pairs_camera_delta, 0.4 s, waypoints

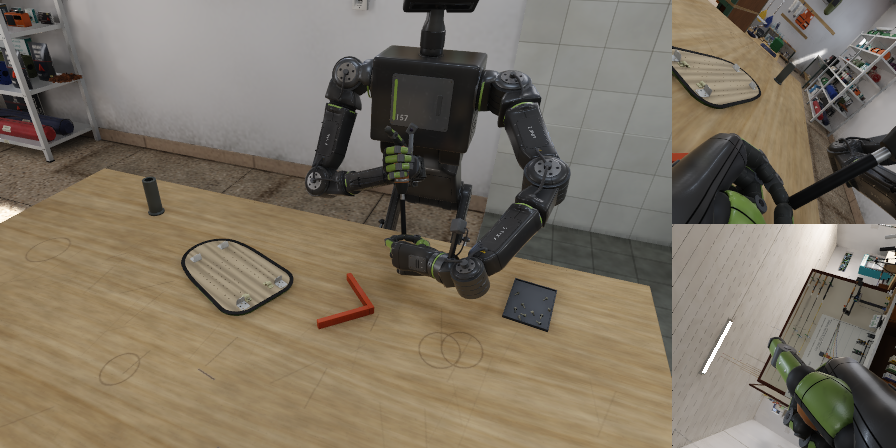R 172 -154 1005, 35 2 -94, -94 -1 -35, 0, tips 66 95 80, 22 39 76, 5 33 68, -11 34 71, -29 48 76. L 159 30 1095, 0 -35 94, 100 -6 -3, 0, tips 18 -40 105, 19 -54 107, 7 -44 67, -10 -41 59, -21 -41 54. Base. Camera 728, 0 -84 -54

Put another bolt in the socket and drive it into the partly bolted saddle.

R: position x=+0 y=+0 z=+0 rotation rx=+0.1 ry=-0.2 rz=+0.1 thumb thumb_x=-2 thumb_y=+0 thumb_z=+1 index index_x=+0 index_y=+1 index_z=-3 middle middle_x=+0 middle_y=+2 middle_z=-3 ring ring_x=+0 ring_y=+1 ring_z=-3 little little_x=+0 little_y=+0 little_z=-1 | L: position x=+0 y=+7 z=+1 rotation rx=-0.3 ry=-2.7 rz=-0.3 thumb thumb_x=+0 thumb_y=-2 thumb_z=-1 index index_x=+0 index_y=+2 index_z=-2 middle middle_x=+0 middle_y=+0 middle_z=+0 ring ring_x=+0 ring_y=+0 ring_z=+0 little little_x=+0 little_y=+0 little_z=+0 | base forward=+0 left=+0 turn_left=+0.0
